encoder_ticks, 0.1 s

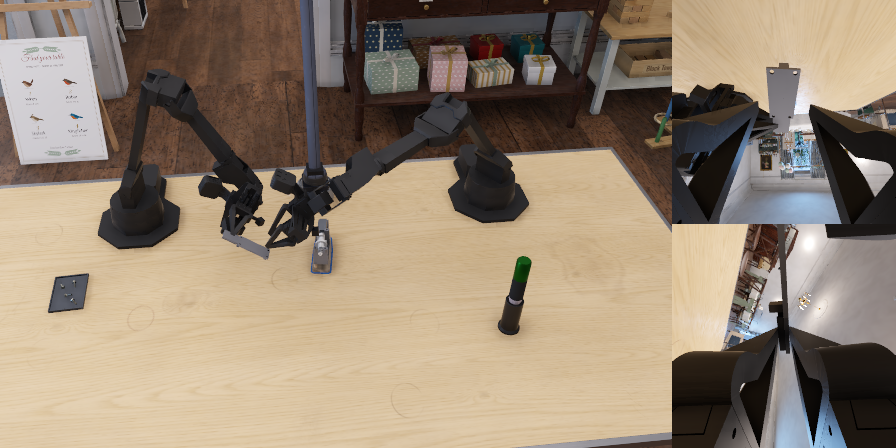R joints 80 19 130 -91 97 -151, 313 -211 157, 97 -22 11, 1 50 86, 8. L joints 56 38 58 39 48 -63, 344 -124 165, -6 -76 -65, 98 -15 10, 46. Camera 1480 -94 1152, -76 8 -64, 10 99 0
2955,2264,3530,1008,3148,335,8,2685,2478,2713,2495,2596,1334,46

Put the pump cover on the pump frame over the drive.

2955,2264,3530,1008,3148,335,4,2687,2485,2705,2494,2596,1337,46
